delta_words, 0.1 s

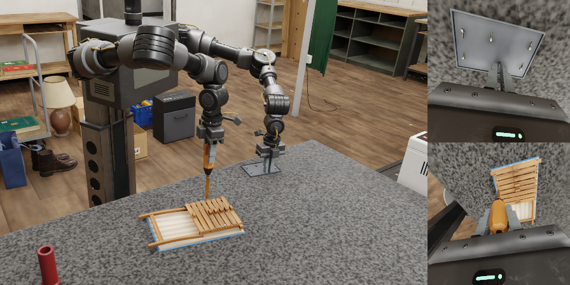R 16 623 1151, -3 100 -1, 36 0 -93, 31. L 266 814 1419, 0 100 0, 93 0 37, 9. Base. Camera 829, 2 44 90, 100 -5 0

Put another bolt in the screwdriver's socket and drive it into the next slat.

R right 1 up 1 away 1 tipaway 0 close 31 L down 1 open 1 B500500500
